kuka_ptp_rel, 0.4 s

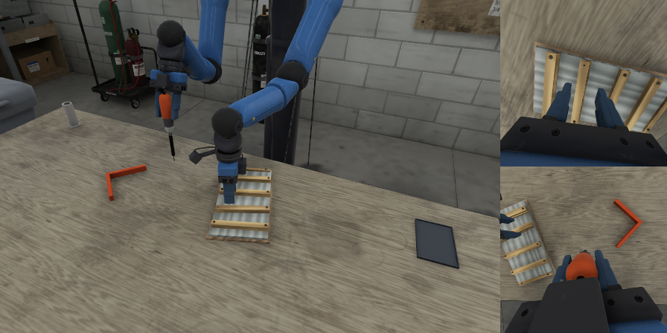R joints -11 17 116 -1 -111 -1, 557 -131 237, 36 4 -93, 18 -98 2, 39. L joints -10 36 58 0 -93 123, 634 117 76, 0 1 -100, -92 -39 -1, 42. Torso joints 687. Base. Camera 1246 461 665, -74 -34 -58, -42 91 1

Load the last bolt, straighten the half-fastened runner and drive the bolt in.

R: GRIP(1.2)
L: PTP_REL {A1 -0.20, A2 0.44, A3 -2.15, A4 0.00, A5 1.70, A6 0.21}
